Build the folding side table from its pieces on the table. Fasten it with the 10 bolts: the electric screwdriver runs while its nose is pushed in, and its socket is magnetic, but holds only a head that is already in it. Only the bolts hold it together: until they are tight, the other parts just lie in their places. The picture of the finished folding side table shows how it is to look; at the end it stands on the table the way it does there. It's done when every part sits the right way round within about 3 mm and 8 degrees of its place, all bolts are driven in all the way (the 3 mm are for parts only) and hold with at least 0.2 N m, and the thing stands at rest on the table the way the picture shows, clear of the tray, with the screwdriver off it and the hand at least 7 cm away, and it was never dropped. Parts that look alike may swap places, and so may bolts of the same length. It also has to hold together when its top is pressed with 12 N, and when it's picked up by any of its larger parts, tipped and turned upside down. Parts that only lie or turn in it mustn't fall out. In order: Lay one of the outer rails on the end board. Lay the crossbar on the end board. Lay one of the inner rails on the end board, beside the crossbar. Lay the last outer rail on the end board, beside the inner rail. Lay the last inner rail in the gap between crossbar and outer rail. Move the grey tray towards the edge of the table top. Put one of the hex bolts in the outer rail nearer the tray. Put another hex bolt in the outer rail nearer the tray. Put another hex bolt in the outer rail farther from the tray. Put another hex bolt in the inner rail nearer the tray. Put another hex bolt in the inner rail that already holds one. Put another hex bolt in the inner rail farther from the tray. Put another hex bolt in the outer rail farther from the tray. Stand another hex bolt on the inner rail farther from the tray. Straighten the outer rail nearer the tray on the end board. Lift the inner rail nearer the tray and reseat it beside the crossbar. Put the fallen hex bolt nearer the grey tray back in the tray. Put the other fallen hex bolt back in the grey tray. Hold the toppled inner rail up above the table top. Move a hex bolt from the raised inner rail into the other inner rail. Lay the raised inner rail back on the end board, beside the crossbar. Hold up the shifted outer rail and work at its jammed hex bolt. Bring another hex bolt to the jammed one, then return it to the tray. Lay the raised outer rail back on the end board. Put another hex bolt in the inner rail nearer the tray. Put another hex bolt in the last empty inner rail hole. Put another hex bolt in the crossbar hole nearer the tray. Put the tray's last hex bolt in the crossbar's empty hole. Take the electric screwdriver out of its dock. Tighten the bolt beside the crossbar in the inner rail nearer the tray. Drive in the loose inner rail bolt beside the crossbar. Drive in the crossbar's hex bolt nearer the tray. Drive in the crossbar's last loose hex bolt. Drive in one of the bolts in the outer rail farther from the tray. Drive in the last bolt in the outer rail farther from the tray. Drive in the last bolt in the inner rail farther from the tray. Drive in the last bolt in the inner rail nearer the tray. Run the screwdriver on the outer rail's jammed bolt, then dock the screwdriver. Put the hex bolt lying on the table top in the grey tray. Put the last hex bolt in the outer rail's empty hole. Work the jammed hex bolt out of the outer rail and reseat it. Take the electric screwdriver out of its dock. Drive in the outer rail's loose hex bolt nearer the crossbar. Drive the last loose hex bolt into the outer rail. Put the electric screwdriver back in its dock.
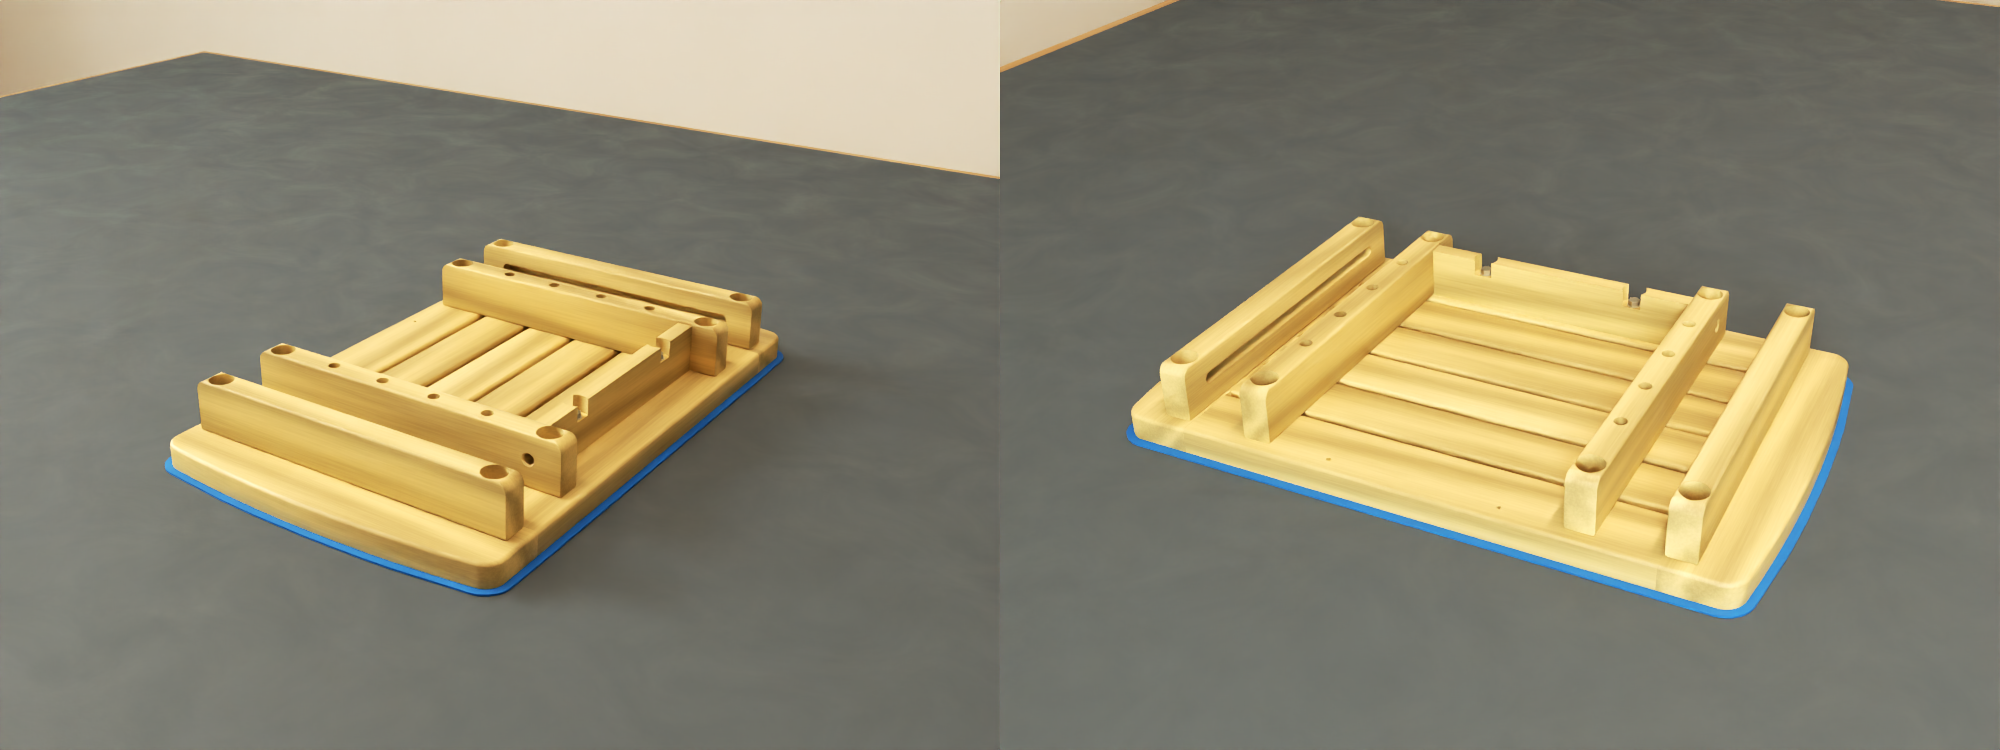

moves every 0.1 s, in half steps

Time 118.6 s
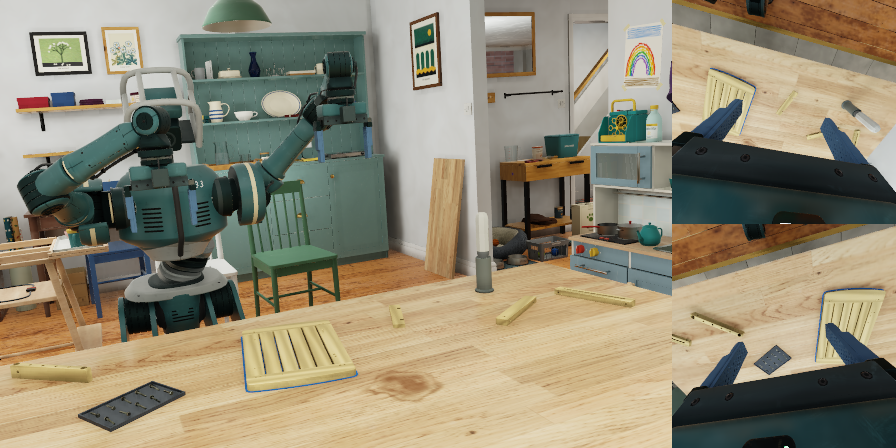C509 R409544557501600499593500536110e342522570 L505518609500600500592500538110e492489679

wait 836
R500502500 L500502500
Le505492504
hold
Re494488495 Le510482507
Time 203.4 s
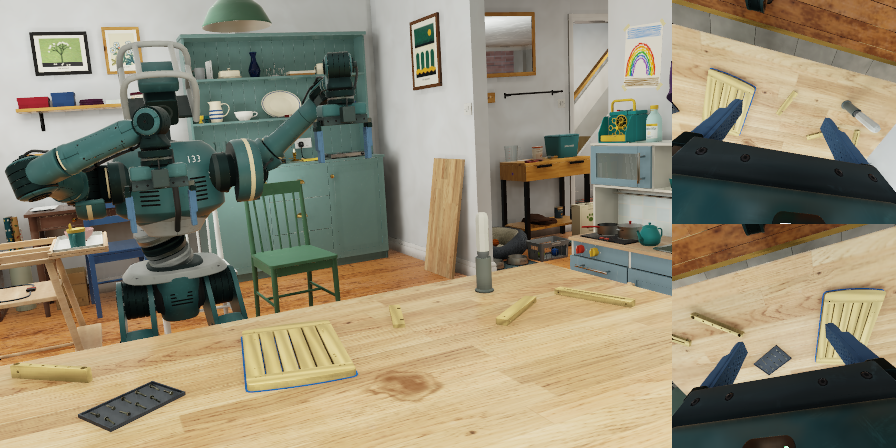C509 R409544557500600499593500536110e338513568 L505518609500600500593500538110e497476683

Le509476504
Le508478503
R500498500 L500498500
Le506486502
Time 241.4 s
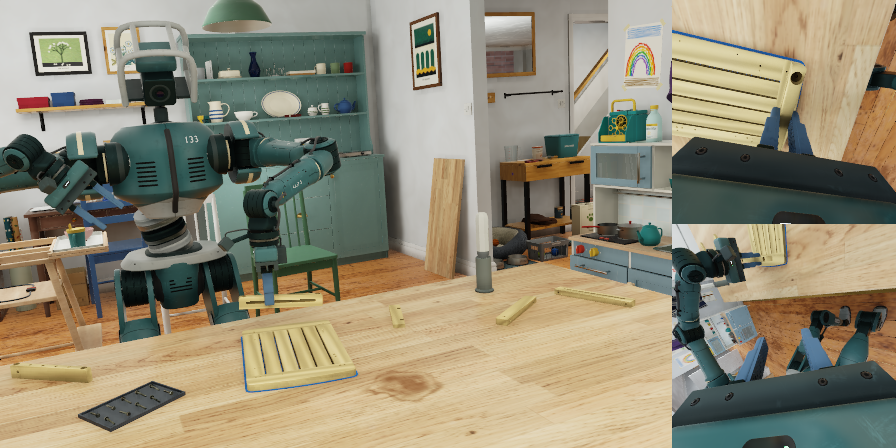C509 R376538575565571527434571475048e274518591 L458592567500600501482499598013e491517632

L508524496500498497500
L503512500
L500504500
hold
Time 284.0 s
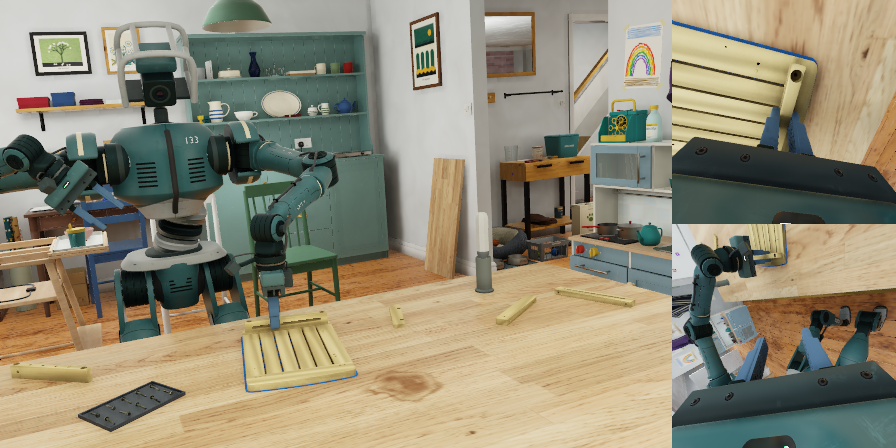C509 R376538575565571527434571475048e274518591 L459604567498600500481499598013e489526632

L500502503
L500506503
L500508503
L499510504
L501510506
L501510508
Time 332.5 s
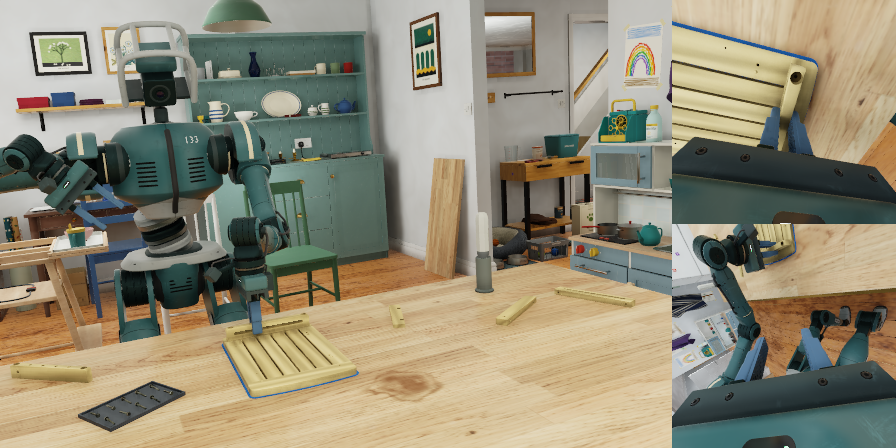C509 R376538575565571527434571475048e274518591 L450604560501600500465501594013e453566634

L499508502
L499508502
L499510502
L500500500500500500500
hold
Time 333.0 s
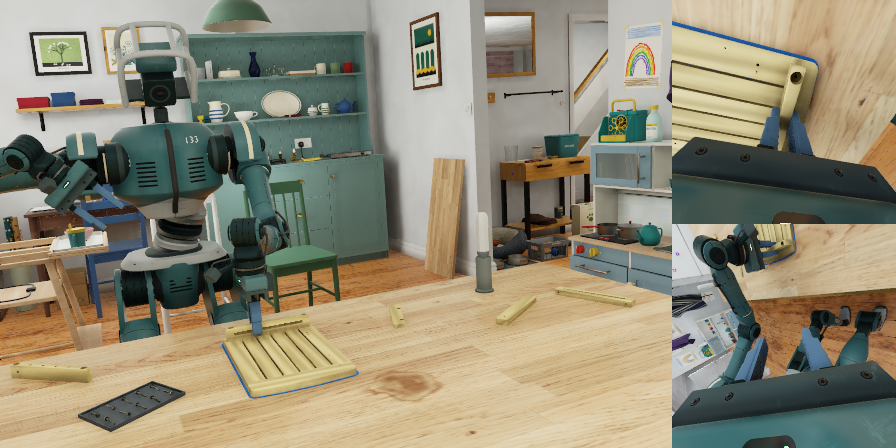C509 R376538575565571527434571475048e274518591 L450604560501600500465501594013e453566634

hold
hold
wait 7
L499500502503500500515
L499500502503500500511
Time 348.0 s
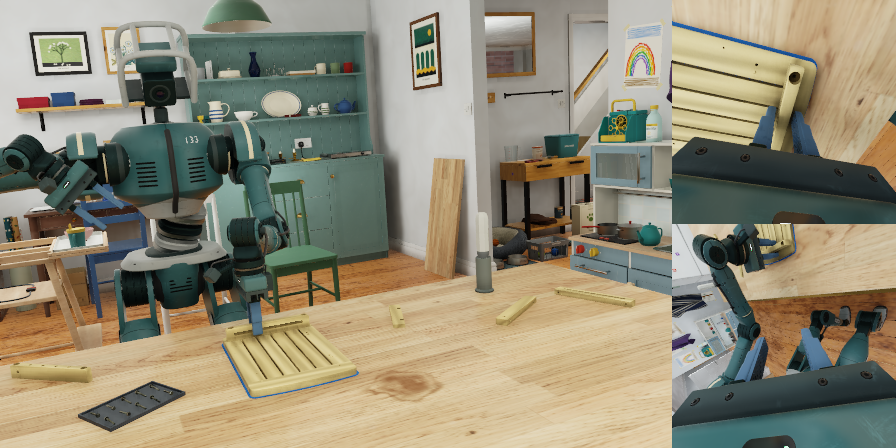C509 R376538575565571527434571475048e274518591 L450603560501600501465500594024e453565633

L507450500499494502500
L518438503500488500526
L538442509500478500500
L560456513500470500500e540486503
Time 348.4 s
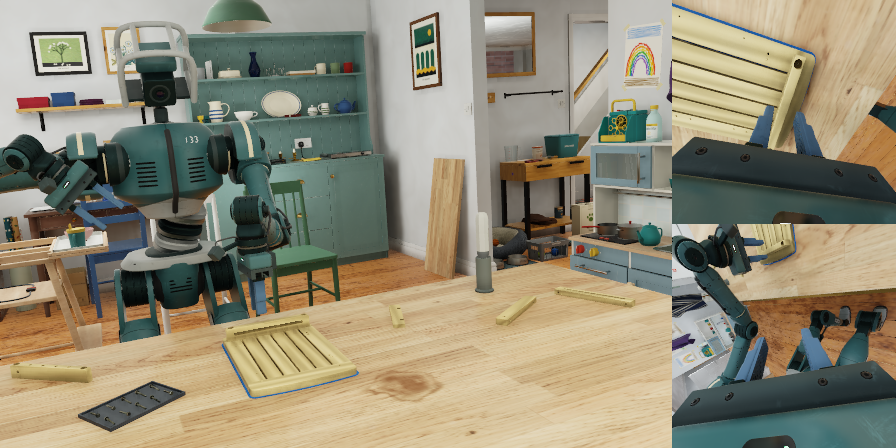C509 R376538575565571527434571475048e274518591 L454591561501600500457500590033e455563632

L578470516500466500500e563482510
L582478517500464500500e568482514
L582484517500462500500
L578488516500462500500e542488514
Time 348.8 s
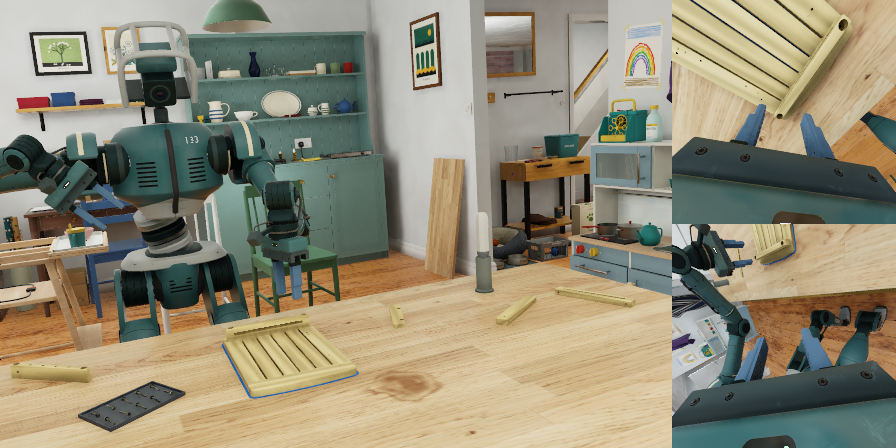C509 R376538575565571527434571475048e274518591 L471586565501600500434500575050e468560635

L579490518500462500500
L582494517500462500500
L584498519500462500500
L584500519500464500500
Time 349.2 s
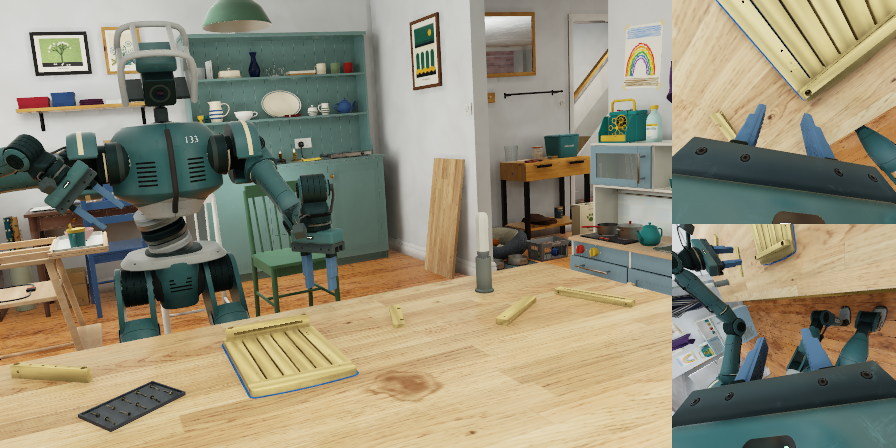C509 R376538575565571527434571475048e274518591 L489585569500600500415500553050e475558638

L584504521500464500500
L583506520500462500500
L581508516501462498500
L581512516501462498500
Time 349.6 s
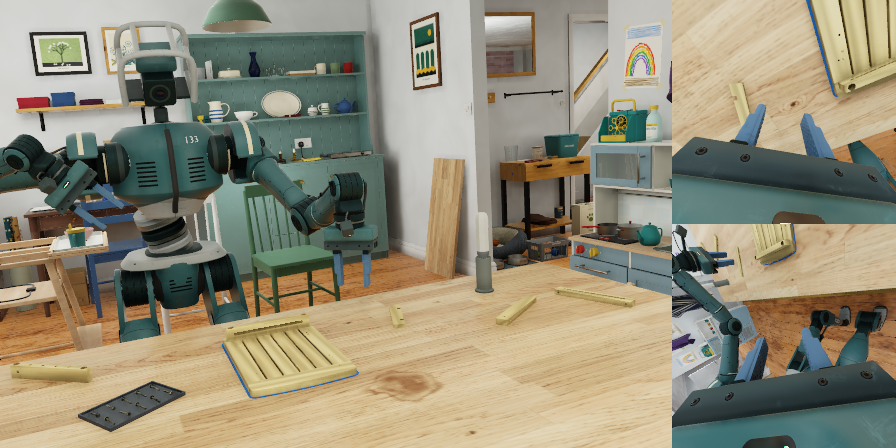C509 R376538575565571527434571475048e274518591 L507586573500600501404500528050e480555639

L578518516498466499500
L575522517498470499500e527478508
L568530514500476500500
L556538510500484500500
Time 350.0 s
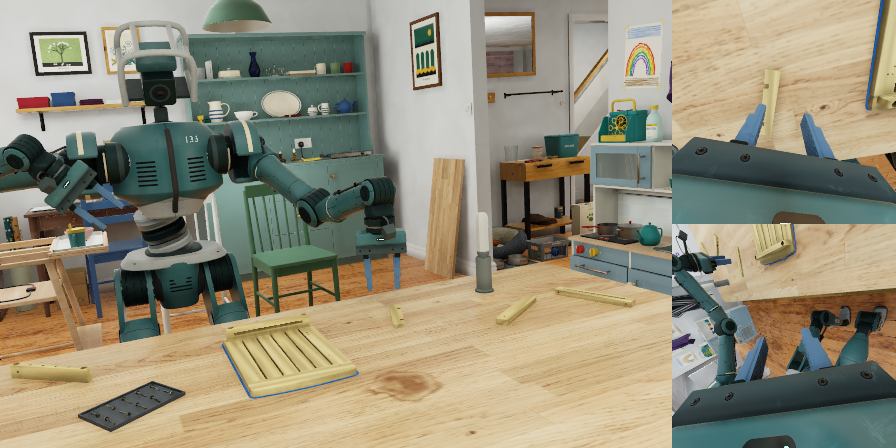C509 R376538575565571527434571475048e274517591 L523591577499600501400499505050e485550640

L536538505
L516530502500498497500
L504516501
hold
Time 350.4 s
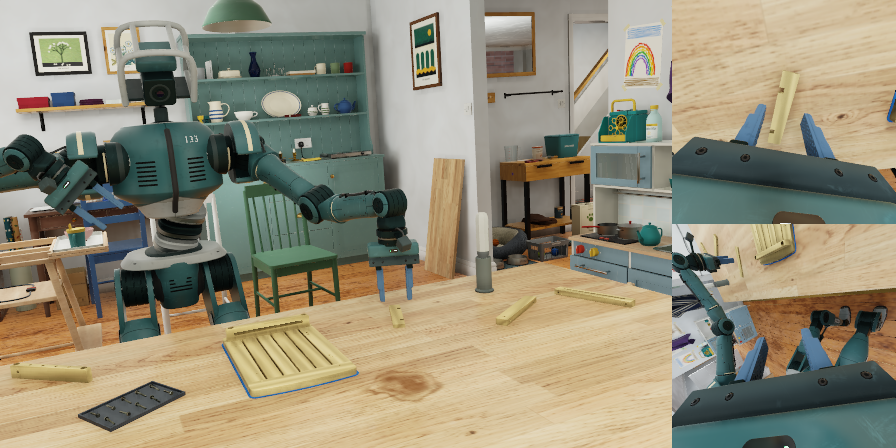C509 R376538575565571527434571475048e274517591 L528597578500600501400500502050e486548640

L500500500500500500500
hold
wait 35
L500516500
L500540500
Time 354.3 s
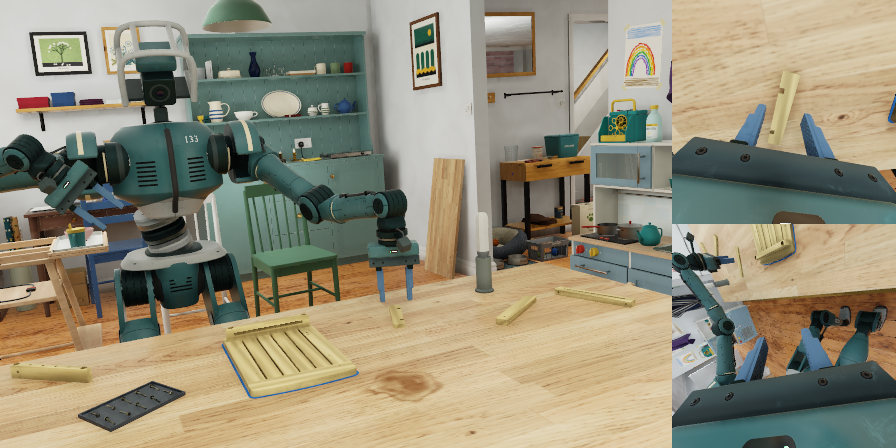C509 R376538575565571527434571475048e274517591 L528598578500600501400500501050e486548640

L498552499
L500550497
L501534498
L500514500
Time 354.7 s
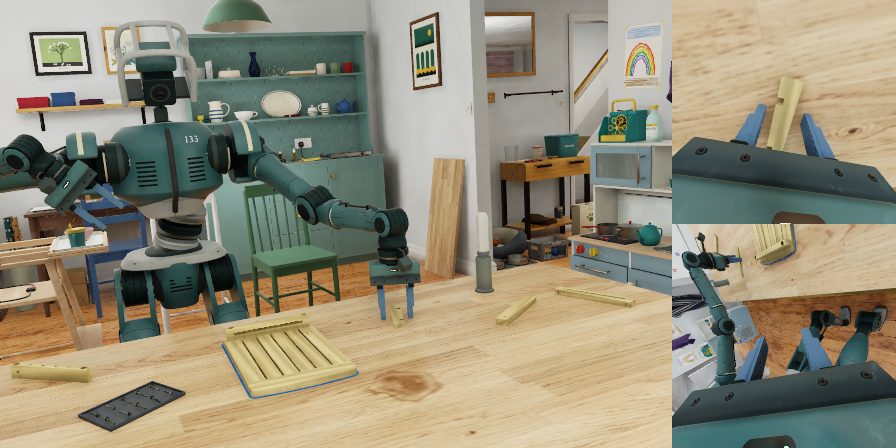C509 R376538575565571527434571475048e274517591 L527608577500600501400500502050e484548638

hold
L500500500500500500460
L500500500500500500460
L500500500500500500460
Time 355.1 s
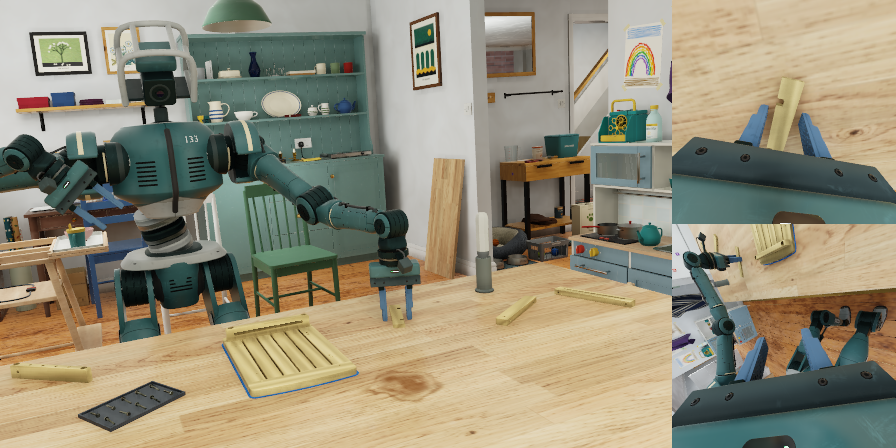C509 R376538575565571527434571475048e274517591 L527608577500600501400500502039e484548638

L499500502500500500461
hold
hold
hold
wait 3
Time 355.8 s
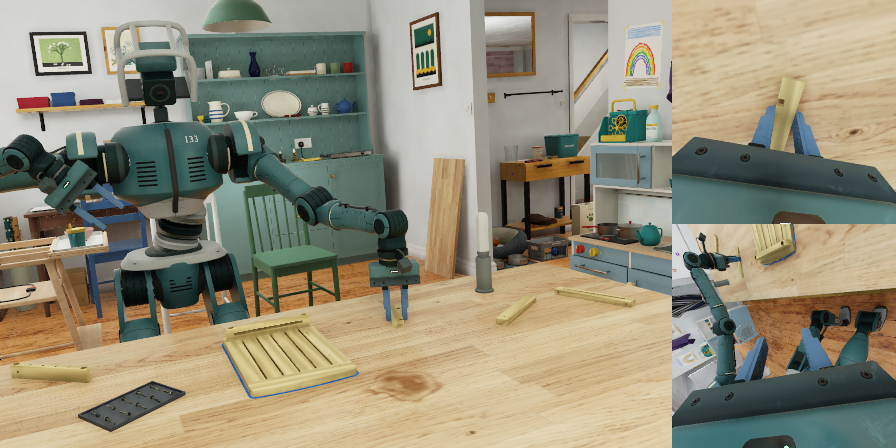C509 R376538575565571527434571475048e274517591 L527608577500600501400500502025e484549639

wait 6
R500500500500500500490
R503498500 L501492498
R506496499 L501478498
R508494499 L496460499499506502500
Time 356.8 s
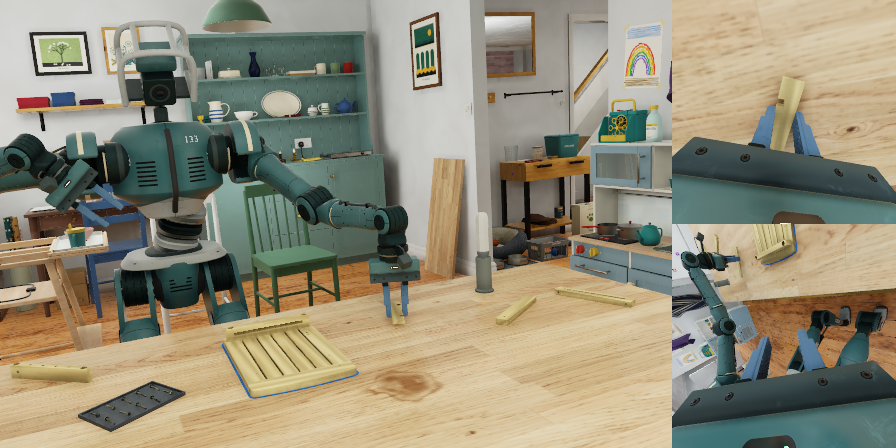C509 R377538575565571527434571475038e274518591 L527605577500600501400500502025e484549639

R513492500 L483444502499514504500
R517490501 L469438504497526508500
R520488500 L452442504494540511500
R521488499 L440450507493548512500
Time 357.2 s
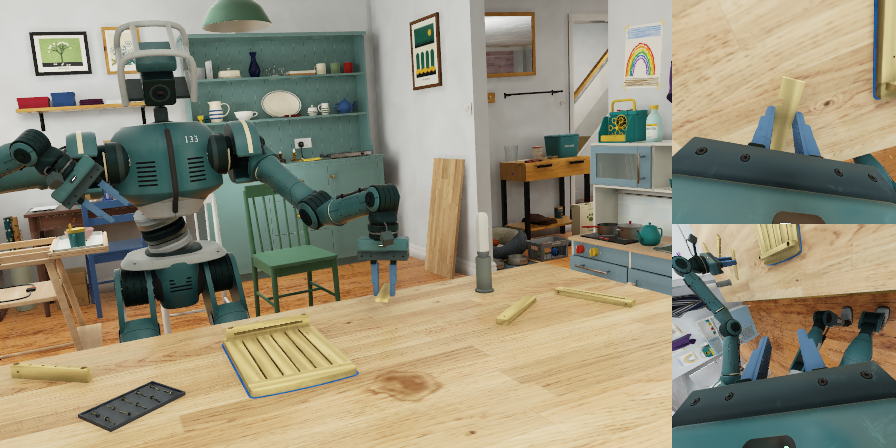C509 R380535575565571527434571475038e277518588 L520593578495600498403495525025e485552642

R521488499 L431452508492552514500e501522521
R520490500 L430454507489554514500
R520490500 L430458507488554513500e507514520
R520490500 L428460506486556512500e518504526
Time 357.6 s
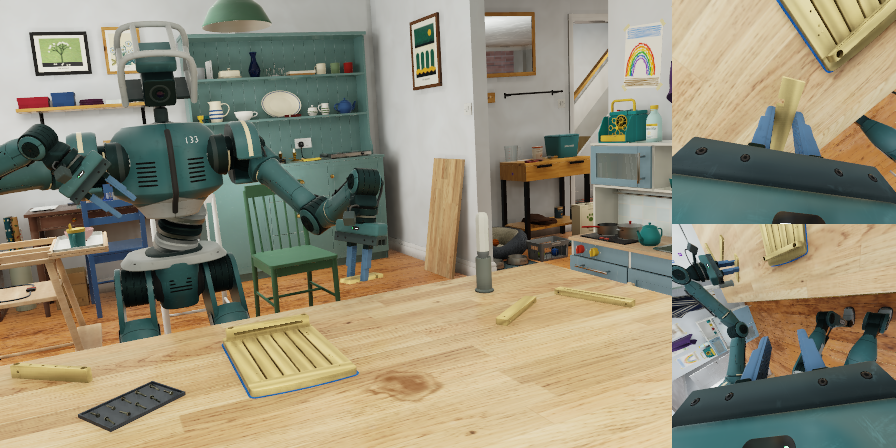C509 R384533575565571527434571475038e281518584 L507584579486599494418492557025e486557647

R520492500 L425460506486556512500e528494529
R521492499 L425462506483554512500e531488531
R521492499 L427464507482552511500e531484531
R521490499 L424464508479552511500e533480530
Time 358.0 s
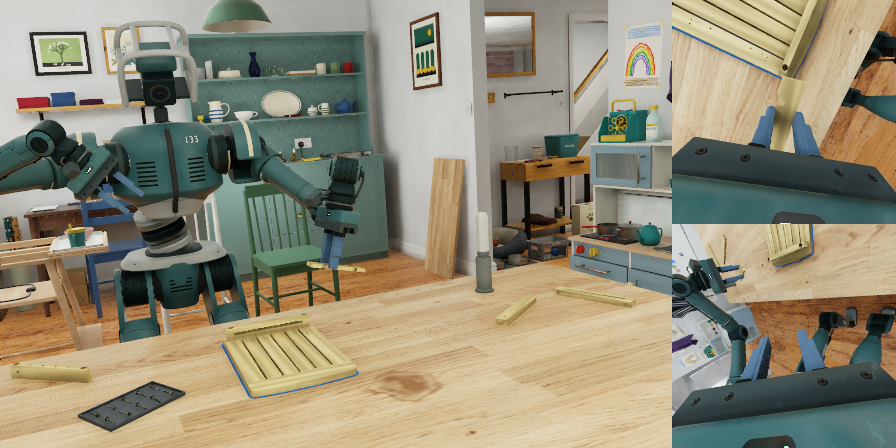C509 R389531575565571527434571475038e285517581 L489575581474596489452497588025e492555653

R521490499 L422464506479552511500e532476524
R521490499 L422464506477552510500e533470520
R520492500 L424464508476552509500e531466519
R520492500 L424462508474550508500e519476512
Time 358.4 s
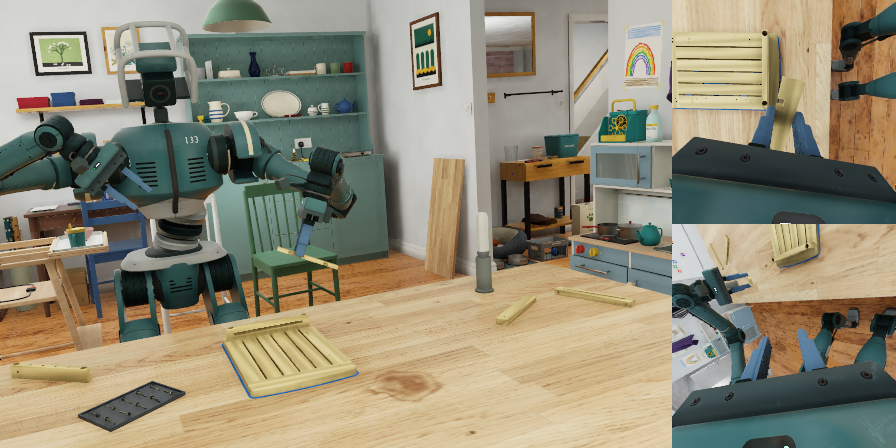C509 R394529575565571527434571475038e289517578 L473567582464592485488511599025e498549659

R522492501 L425462506474548508500
R522492501 L424464505472548507500
R522494501 L424468508470548507500
R523494500 L426468509470548507500
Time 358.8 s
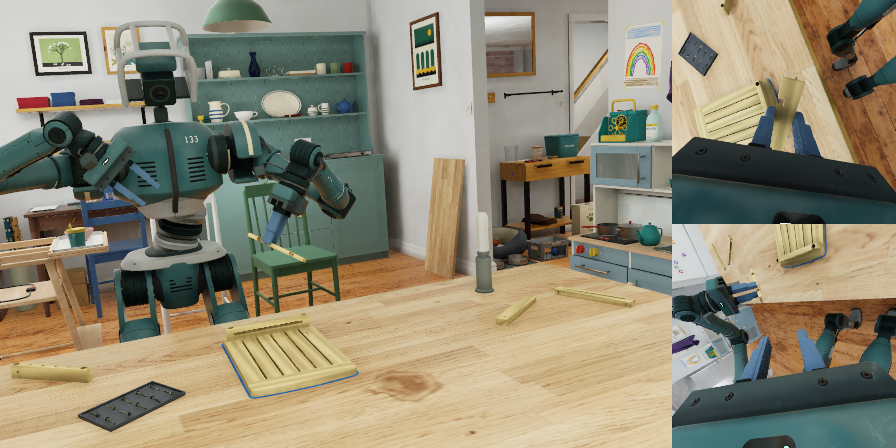C509 R399528575565571527434571475038e294516576 L457560584454586480522533592025e498549658

R523494500 L424466508469546504500
R523496500 L424464505468544503500
R522498501 L422464506465544503500
R523500503 L425464506465544503500
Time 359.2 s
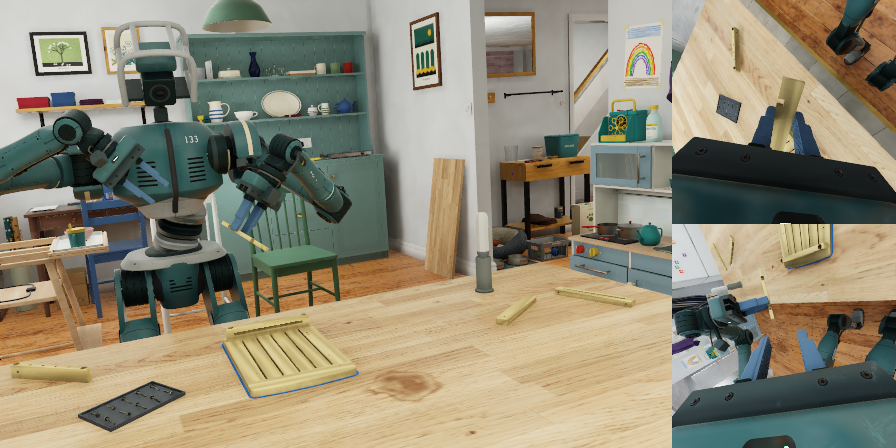C509 R404527575565571527434571475038e298516574 L440552585445580476549554569025e495551655

R523500503 L427466507465544503500
R523502503 L427464507465540503500
R522506504 L430464510466534502500
R519508505 L433464509472528501500
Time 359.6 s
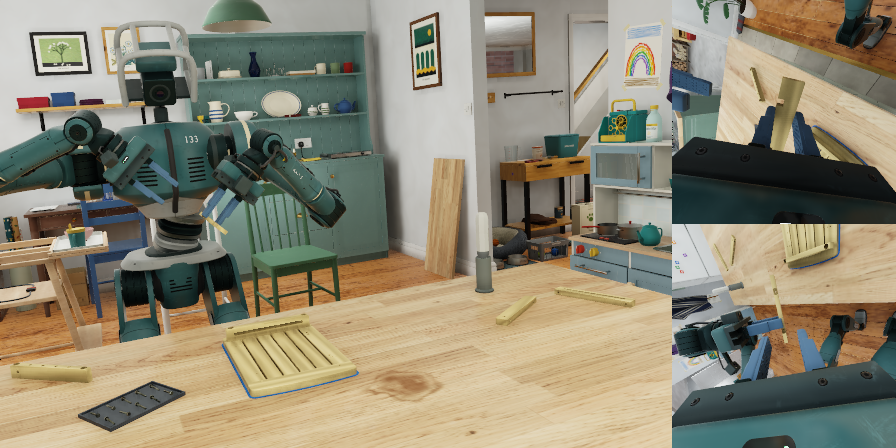C509 R409528576565571527434571475038e302516572 L425545587437573474564568536025e491553650

R518508503 L438466508480520500500
R513508502 L451468505489510502500
R509506502 L469474501
L484482501
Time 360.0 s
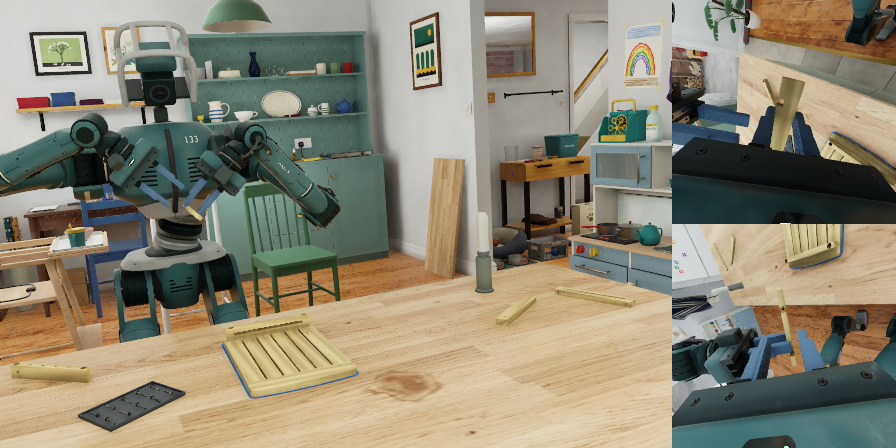C509 R411529577565571527434571475038e305516571 L416538587435571473565571527025e487552644

R502502501 L494494501500500500500
L500498500
R500500500
hold
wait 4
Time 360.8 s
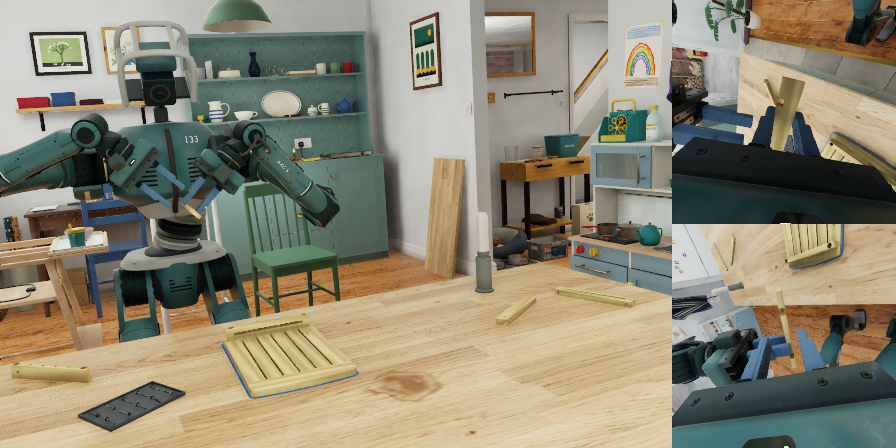C509 R411529577565571527434571475038e305516571 L415538588435571473565571527025e487551643

hold
B502504504
B506510511
B510518518
B513524523
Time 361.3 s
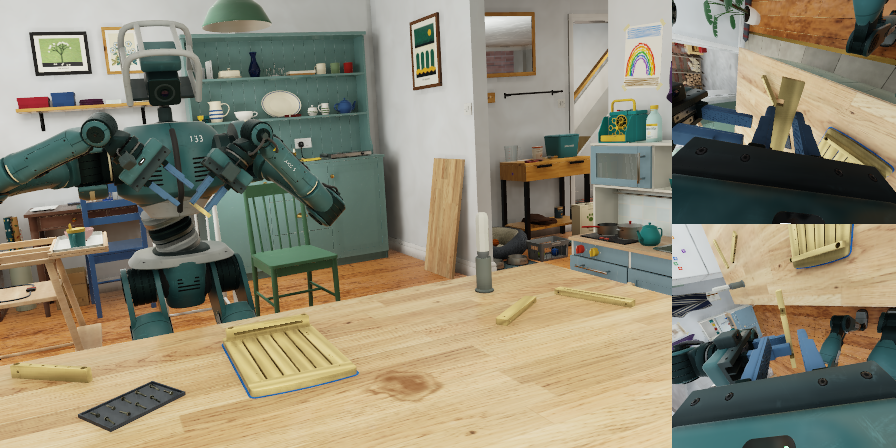C509 R416529577565571528435571473038e312516568 L420538588436571471565570528025e492551646

B516528528
B518532532
B519534535
B519535535
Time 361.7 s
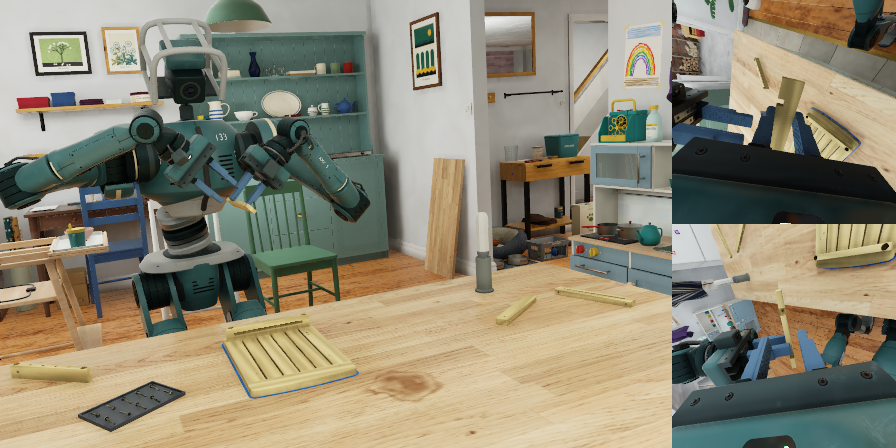C509 R443530579562571535438571467038e338517561 L446538591439571465562571535025e510551655

B519534534
B517532532
B515528529
B513524524
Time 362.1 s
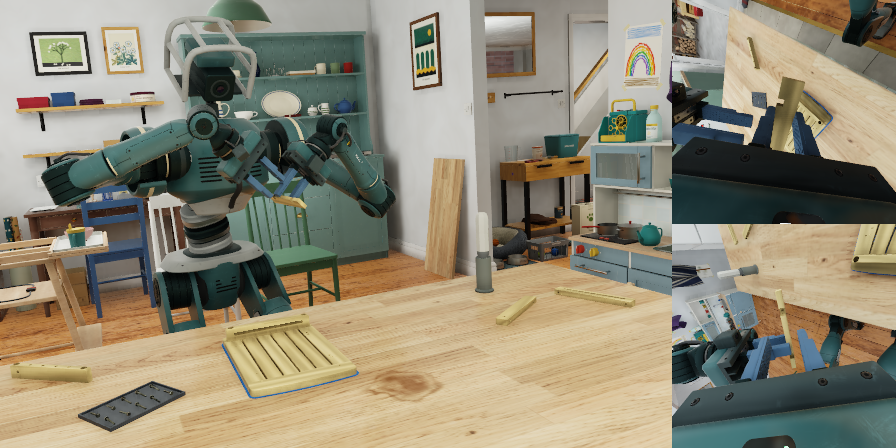C509 R468530585558571541441571461038e365516556 L470538596442571459558571541025e527551666

B510518518
B507511511
hold
hold
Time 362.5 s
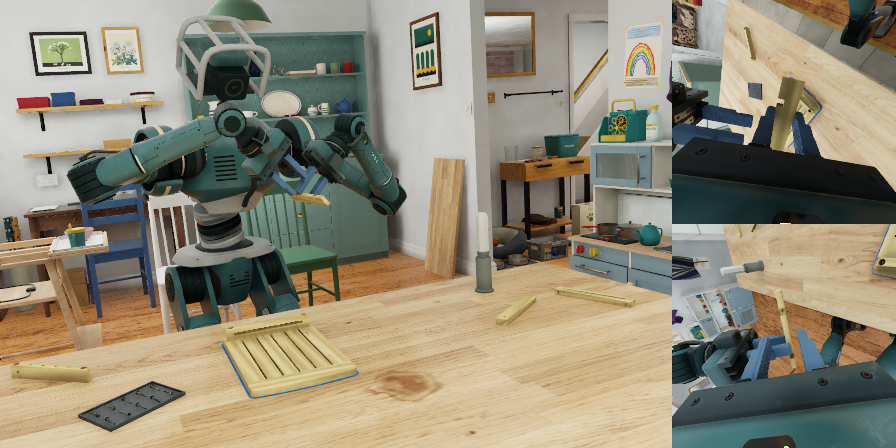C509 R478530587556571543442571459038e376516555 L479538599444571457556571543025e534551671

hold
hold
hold
hold
